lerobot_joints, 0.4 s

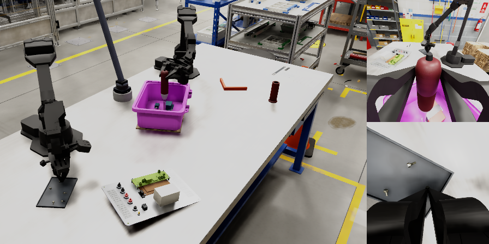R joints -35 -1 135 0 46 -96, 282 -625 15, -1 0 -100, -88 47 0, 2. L joints 51 19 92 92 41 74, 321 -66 232, -7 -97 -25, -100 7 0, 35. Camera 1162 -1195 852, -47 72 -52, 83 56 3
{"right_j1.pos": -34.6, "right_j2.pos": -0.5, "right_j3.pos": 134.9, "right_j4.pos": -0.5, "right_j5.pos": 45.9, "right_j6.pos": -96.1, "right_grip.pos": 3, "left_j1.pos": 51.0, "left_j2.pos": 19.4, "left_j3.pos": 91.7, "left_j4.pos": 92.0, "left_j5.pos": 41.2, "left_j6.pos": 74.2, "left_grip.pos": 53}

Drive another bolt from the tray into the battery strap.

{"right_j1.pos": -34.6, "right_j2.pos": -0.5, "right_j3.pos": 134.9, "right_j4.pos": -0.5, "right_j5.pos": 45.9, "right_j6.pos": -96.1, "right_grip.pos": 0, "left_j1.pos": 51.0, "left_j2.pos": 19.5, "left_j3.pos": 92.2, "left_j4.pos": 92.9, "left_j5.pos": 41.2, "left_j6.pos": 73.2, "left_grip.pos": 38}
